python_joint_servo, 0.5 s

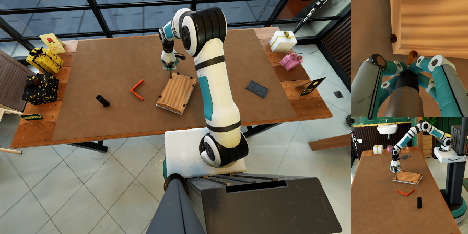R joints -15 46 82 -4 49 -82, 674 153 127, 4 -4 -100, -17 98 -5, 20, tips 0 -22 144, 17 -9 141, 12 11 140, -8 15 141, -19 -4 142. Torso joints 675. Base. Camera -1 182 836, 38 -4 -92, -10 -100 0
arm.servo_j([-0.262, 0.801, 1.440, -0.064, 0.863, -1.440])
arm.gripper.move(0.020)
arm.move_thumb(0.000, -0.022, 0.144)
arm.move_index(0.017, -0.009, 0.141)
arm.move_middle(0.012, 0.011, 0.140)
arm.move_ring(-0.008, 0.015, 0.141)
arm.move_little(-0.019, -0.004, 0.142)
torso.move(0.675)
base.move(0.000, 0.000, 0.000)

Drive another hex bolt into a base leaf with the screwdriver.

arm.servo_j([-0.265, 0.798, 1.444, -0.065, 0.865, -1.430])
arm.gripper.move(0.005)
arm.move_thumb(-0.001, -0.003, 0.133)
arm.move_index(-0.004, 0.000, 0.126)
arm.move_middle(-0.003, -0.002, 0.126)
arm.move_ring(0.001, -0.006, 0.125)
arm.move_little(0.008, -0.004, 0.123)
